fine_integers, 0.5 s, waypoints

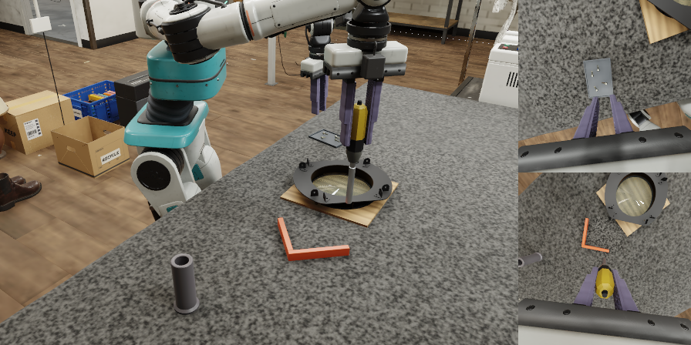R 474 -519 1045, 0 0 -100, 96 29 0, 30. L 425 86 861, 4 3 -100, -61 -79 -5, 24. Base. Camera 377 -1290 1400, -9 87 -49, 99 10 0
47447,-51866,104520,18745,25197,-46,2951,42534,8572,86124,-29290,10005,-440,2447,0,0,0

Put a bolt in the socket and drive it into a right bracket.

46758,-49273,104711,19306,25108,425,1932,42754,8558,85774,-28531,11946,-305,2447,-1,-5,1
